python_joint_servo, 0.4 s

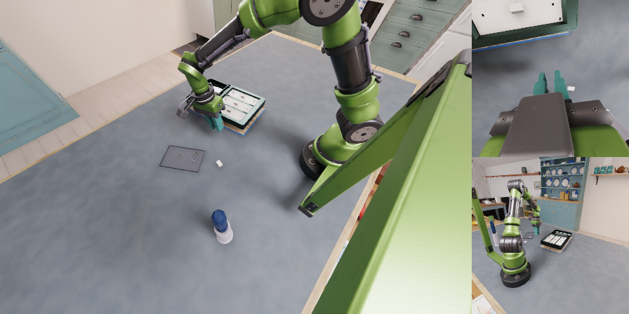R joints -37 32 -14 97 -16 74 81, 363 175 84, -15 -13 -98, -97 -17 17, 18. Camera 27 448 533, 36 -41 -84, -75 -67 0
arm.servo_j([-0.653, 0.554, -0.236, 1.692, -0.282, 1.296, 1.422])
arm.gripper.move(0.018)

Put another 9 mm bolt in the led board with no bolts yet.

arm.servo_j([-0.820, 0.703, -0.326, 1.503, -0.236, 1.447, 1.948])
arm.gripper.move(0.015)
